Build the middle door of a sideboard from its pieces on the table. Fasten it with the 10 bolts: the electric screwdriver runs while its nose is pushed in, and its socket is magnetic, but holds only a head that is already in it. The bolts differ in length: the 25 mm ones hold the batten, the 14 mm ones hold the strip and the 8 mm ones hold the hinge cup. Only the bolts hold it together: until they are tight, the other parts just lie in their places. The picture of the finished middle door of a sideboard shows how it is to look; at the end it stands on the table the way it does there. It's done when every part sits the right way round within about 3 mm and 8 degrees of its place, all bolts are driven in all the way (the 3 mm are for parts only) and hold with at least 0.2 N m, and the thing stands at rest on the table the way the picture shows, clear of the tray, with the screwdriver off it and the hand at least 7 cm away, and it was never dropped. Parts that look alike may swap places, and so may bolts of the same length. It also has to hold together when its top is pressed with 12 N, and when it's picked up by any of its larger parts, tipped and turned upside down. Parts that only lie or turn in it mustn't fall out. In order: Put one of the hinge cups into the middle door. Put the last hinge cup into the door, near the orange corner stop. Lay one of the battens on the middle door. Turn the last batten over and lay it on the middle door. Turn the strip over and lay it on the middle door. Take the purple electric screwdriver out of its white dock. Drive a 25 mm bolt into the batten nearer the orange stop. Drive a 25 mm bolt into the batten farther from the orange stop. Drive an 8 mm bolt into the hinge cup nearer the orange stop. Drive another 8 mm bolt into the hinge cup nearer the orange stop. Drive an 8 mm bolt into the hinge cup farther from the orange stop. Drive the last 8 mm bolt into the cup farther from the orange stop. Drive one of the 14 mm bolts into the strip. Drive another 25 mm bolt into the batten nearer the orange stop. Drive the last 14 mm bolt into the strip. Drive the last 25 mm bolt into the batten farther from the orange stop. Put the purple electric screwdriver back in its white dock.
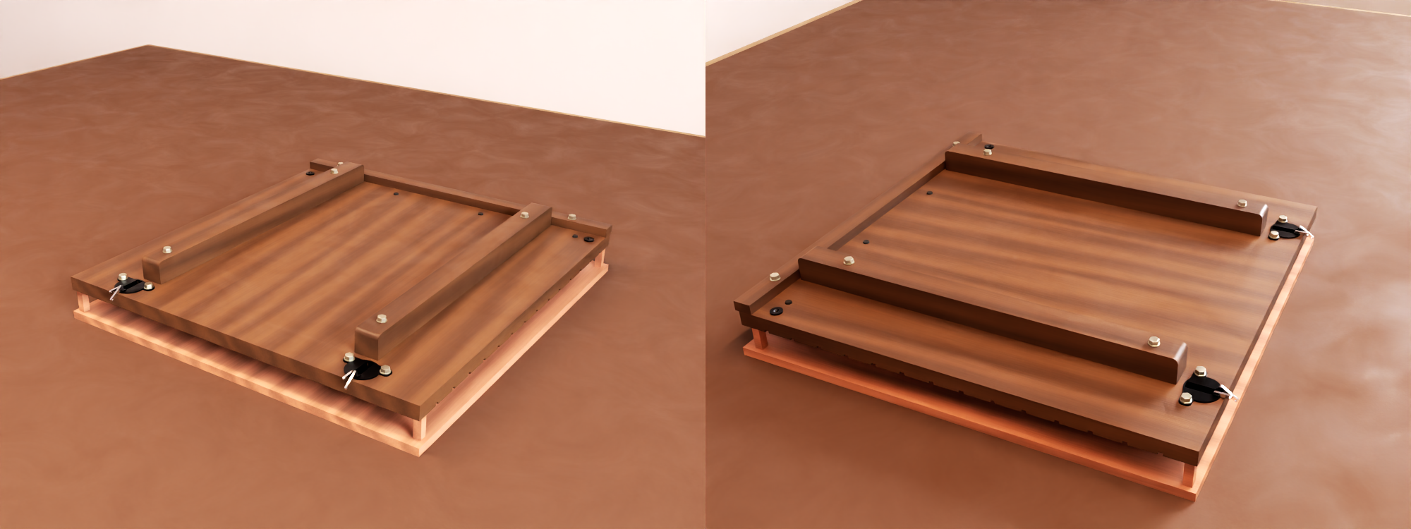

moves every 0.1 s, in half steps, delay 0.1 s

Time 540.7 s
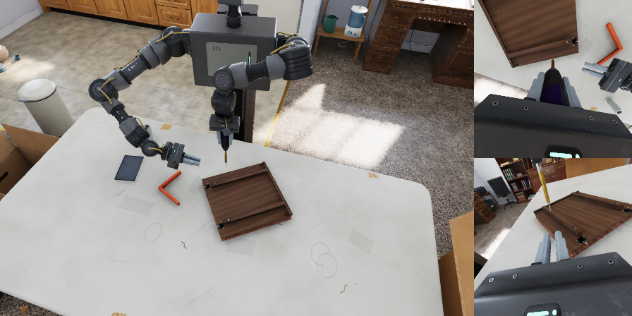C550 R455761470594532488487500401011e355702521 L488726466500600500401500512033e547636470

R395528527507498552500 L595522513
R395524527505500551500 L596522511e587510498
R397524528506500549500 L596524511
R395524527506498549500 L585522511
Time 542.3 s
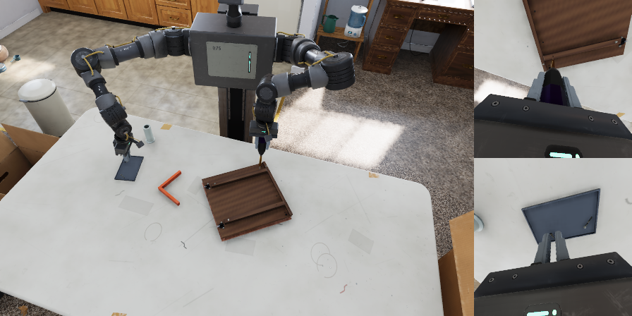C550 R366779491484599502489500401011e346675527 L524737470500600500401500512033e580643468

R473516507502500514500
R490510502501500507500
hold
hold
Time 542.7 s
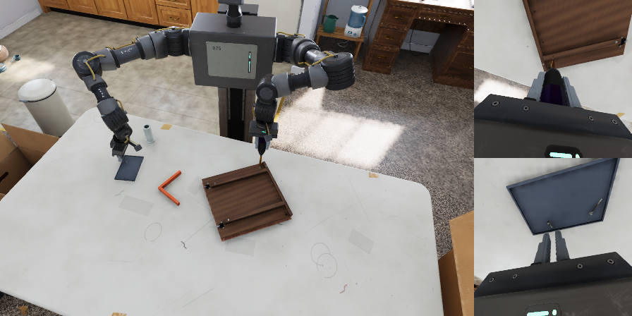C550 R359783492473596503489500401011e348677525 L524737470500600500401500512033e580643468

R500500500
hold
hold
hold
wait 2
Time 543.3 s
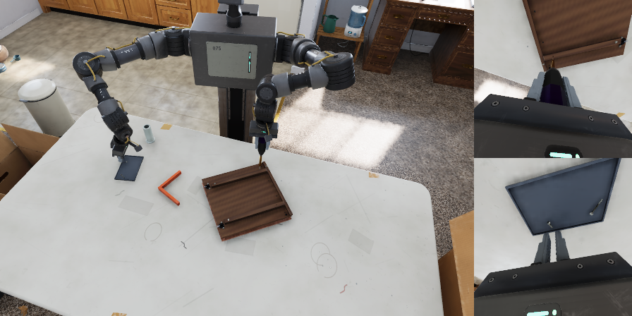C550 R359783492473596503489500401011e348677525 L524737470500600500401500512033e580643468

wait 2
L501498498
L500500496
L501502494
L501502494
L500504496
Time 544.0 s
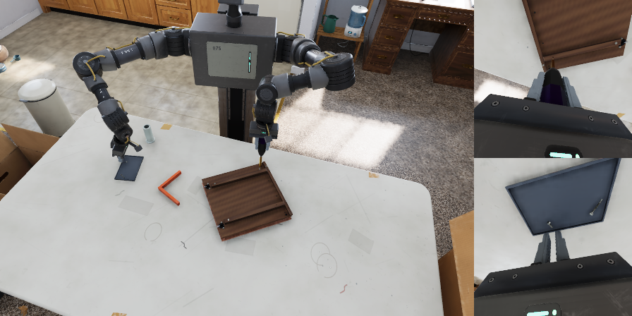C550 R359783492473596503489500401011e348677525 L524738469500600500401500512033e580643468

L499504497
L500506500
L500506500
L499508502
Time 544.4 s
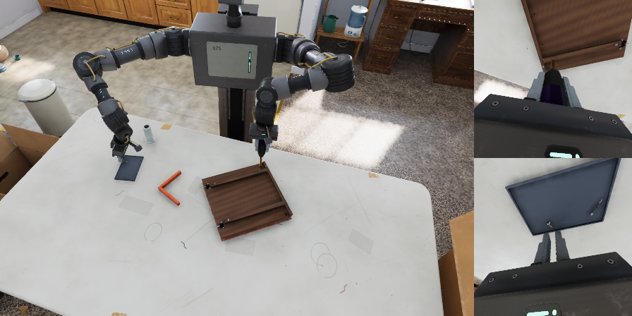C550 R359783492473596503489500401011e348677525 L524739468500600500401500512033e580644468

L500508500
L502508501
L502508501
L499508502
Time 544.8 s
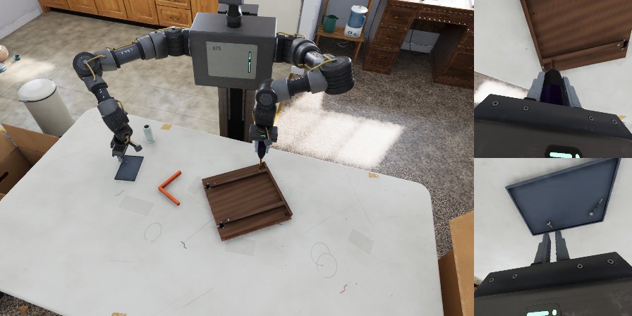C550 R359783492473596503489500401011e348677525 L524741468500600500401500512033e579646467

L499508502
L500506500
L500506500
L500504500
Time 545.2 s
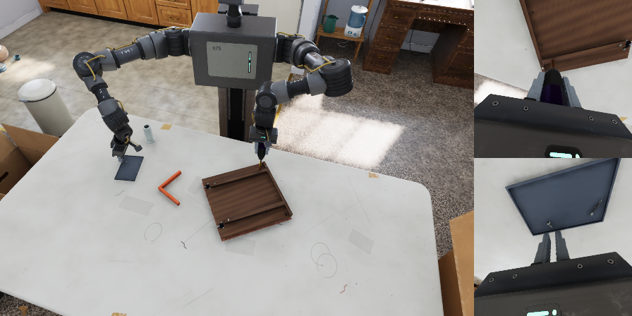C550 R359783492473596503489500401011e348677525 L524743468500600500401500512033e579648466

L500498500
hold
L502498501
hold
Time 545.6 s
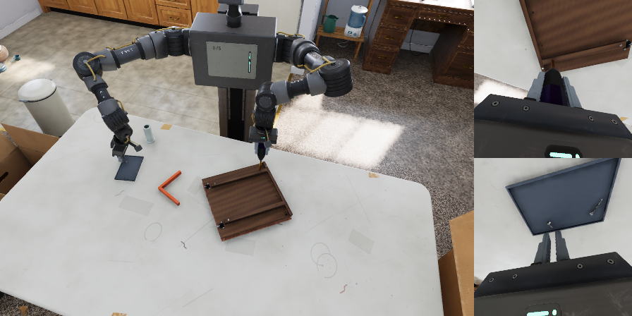C550 R359783492473596503489500401011e348677525 L524743468500600500401500512033e579648466

hold
hold
hold
hold
hold
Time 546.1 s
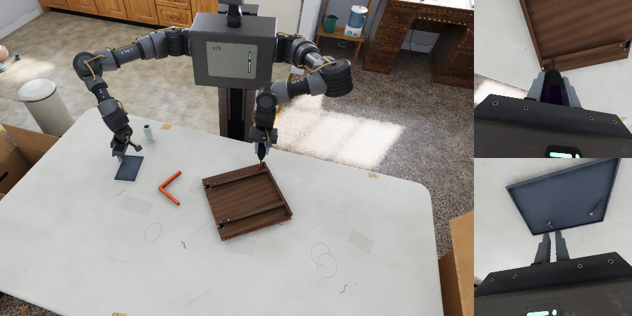C550 R359783492473596503489500401011e348677525 L524743468500600500401500512033e579648466

hold
L500502500
L500506500
L500510500
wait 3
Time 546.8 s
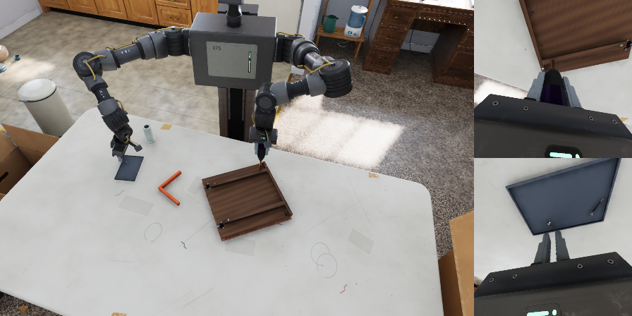C550 R359783492473596503489500401011e348677525 L524744468500600500401500512033e579648466

hold
hold
Le507526494
L502508501
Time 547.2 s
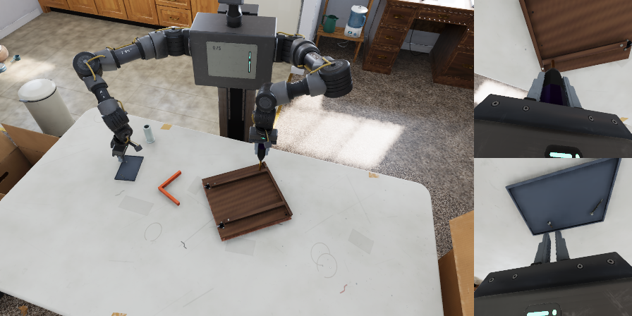C550 R359783492473596503489500401011e348677525 L524744468500600500401500512033e579648466

L502508501
hold
L499506502
L499508502
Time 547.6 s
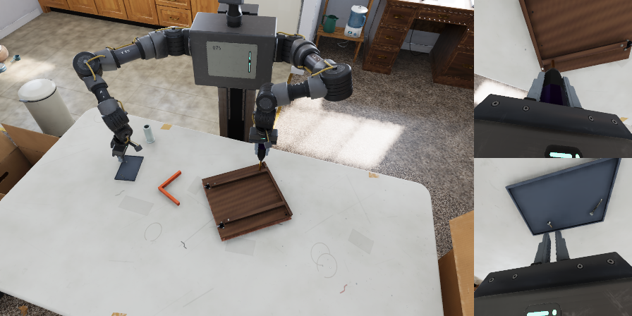C550 R360783492473596503489500401011e348677525 L524744468500600500401500512033e580651466

R502502501
R504506500500502500500
R507508499500504500500
R505508498 L500508500
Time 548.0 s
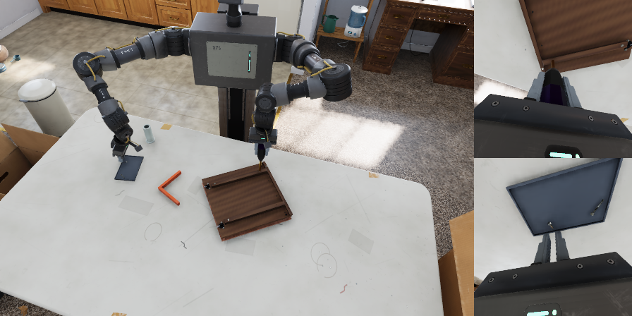C550 R360783493473596503489500401011e348677524 L524745468500600500401500512033e580652465

R504508500500502500500
R503510499e498516504
R503510499
R500510500
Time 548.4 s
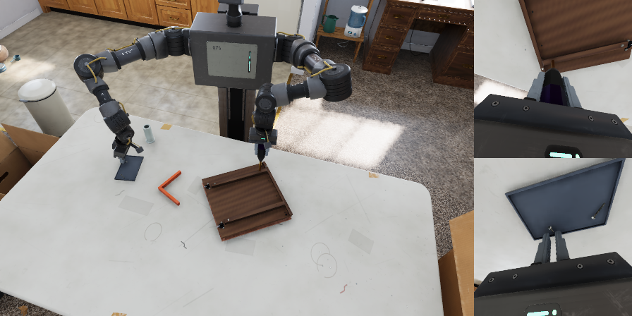C550 R361785492473596504487500401011e348679524 L524745468500600500401500512033e579652465

R500508500 L502508501
R500508500
R500506500
R500504500
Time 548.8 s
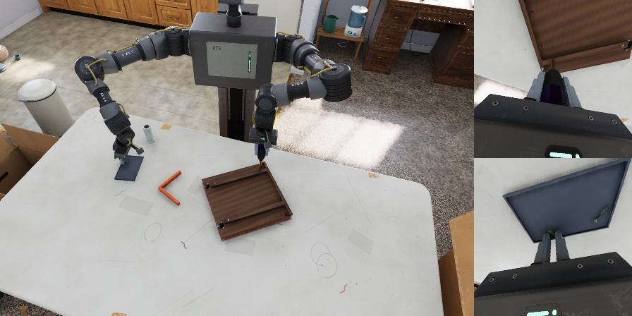C550 R361787493473596504487500401011e349681524 L524745468500600500401500512033e580652465

R500504500 L500508500
R500500500
hold
hold
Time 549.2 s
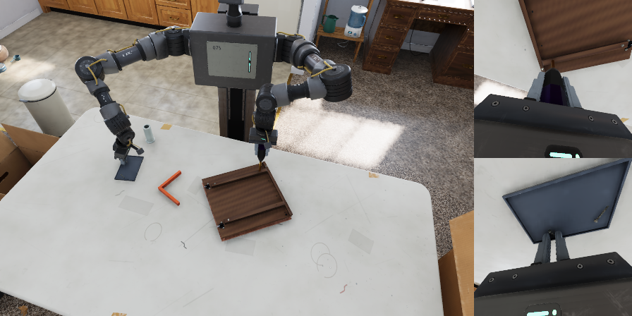C550 R361787493473596504487500401011e349681524 L524745468500600500401500512033e580652465

hold
hold
hold
R501500498500500500497
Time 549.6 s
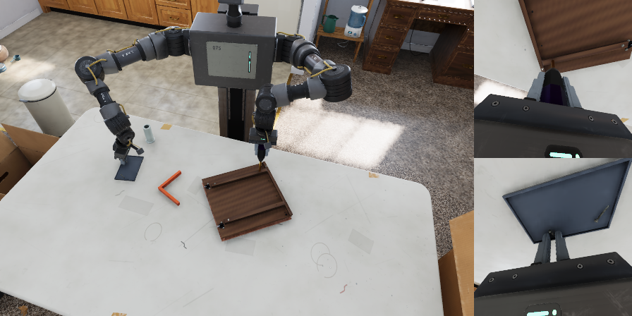C550 R361787493473596504487500401011e349681524 L524745468500600500401500512033e580652465

hold
L500508500
R500500500500500500497
hold
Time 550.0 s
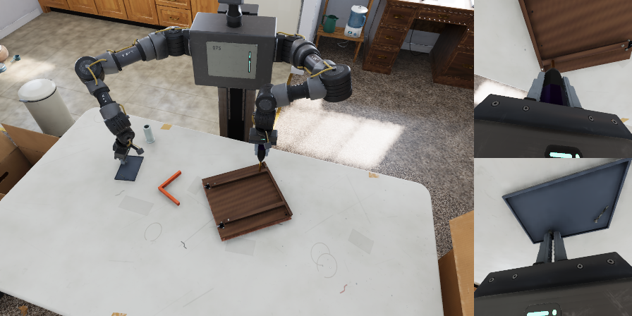C550 R361787492473596504487500401006e349681524 L524746468500600500401500512033e580652465

hold
L500508500
hold
R500500500500500500506
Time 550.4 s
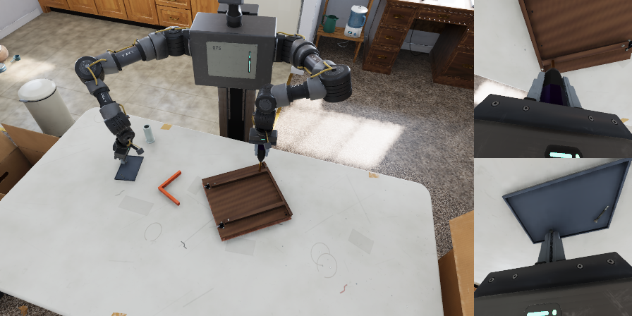C550 R361787492473596504487500401002e349681524 L524746468500600500401500512033e580653465

hold
L500508500
hold
R501500498
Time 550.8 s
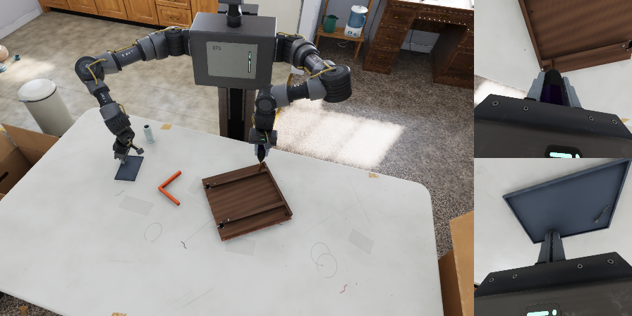C550 R361787493473596504487500401002e348681524 L524746468500600500401500512033e579653465

hold
L500508500
hold
hold
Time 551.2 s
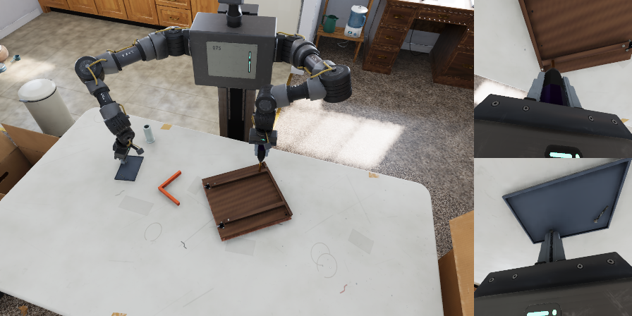C550 R361787492473596504487500401002e349681524 L524746468500600500401500512033e579653465

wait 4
R500496500
R500486500 L500506500
R500472500 L500500500
R501454498 L502494501
